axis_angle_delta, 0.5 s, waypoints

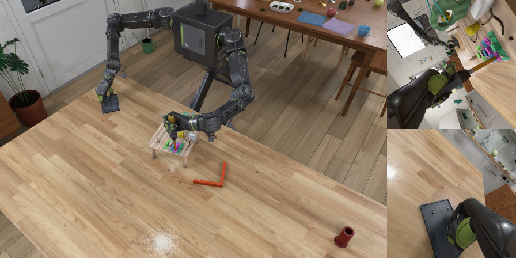R 508 -307 775, 0 0 -100, 100 0 0, 0, tips 18 36 106, 18 58 108, 7 43 74, -10 40 66, -21 39 59. L 658 258 995, 83 -47 -30, 51 86 8, 0, tips 65 -96 79, 21 -33 76, 5 -29 62, -11 -28 57, -27 -37 67. Base. Camera 1253 895 1890, -55 -43 -71, -60 80 -2

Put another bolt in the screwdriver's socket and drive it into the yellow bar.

right position: 0.0 0.1 0.0; rotation: 0.64 0.55 -0.54 0.5; gripper: 0.1; thumb: 0.0 -0.1 0.0; index: 0.0 0.1 0.0; middle: -0.1 0.0 0.0; ring: 0.0 0.0 0.0; little: 0.0 0.0 0.0
left position: 0.2 0.1 -0.6; rotation: -0.96 0.05 0.28 0.2; thumb: -0.1 0.0 0.1; index: 0.1 0.0 -0.4; middle: 0.0 -0.1 -0.2; ring: 0.0 -0.1 -0.2; little: 0.0 -0.1 -0.2
base: 0.0 0.0 0.0
